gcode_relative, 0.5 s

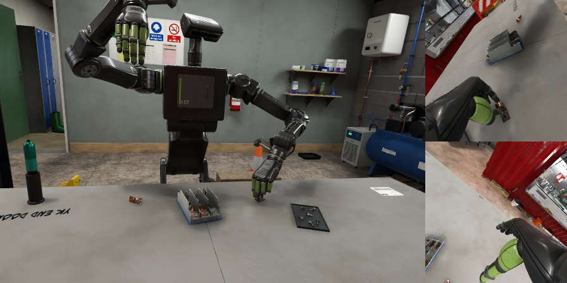R 515 -215 469, 0 0 -100, 100 0 0, 96, tips 15 -12 123, 21 106 124, 4 106 125, -13 107 122, -28 104 102. L 447 197 24, 0 0 -100, -56 83 0, 4, tips 15 -33 124, 15 -61 126, 7 -43 74, -10 -40 66, -21 -39 59. Base. Camera 1237 -176 441, -94 22 -25, 21 98 6

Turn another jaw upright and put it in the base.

T2 G91 G1 X0.0 Y0.0 Z0.0 A0.0 B0.0 C0.0 S0.0
T2 M100 (thumb) 1.1 -7.0 -1.5
T2 M100 (index) 1.6 8.3 -1.3
T2 M100 (middle) 0.0 0.0 -1.1
T2 M100 (ring) 0.0 0.0 -1.1
T2 M100 (little) -0.2 0.0 -1.1
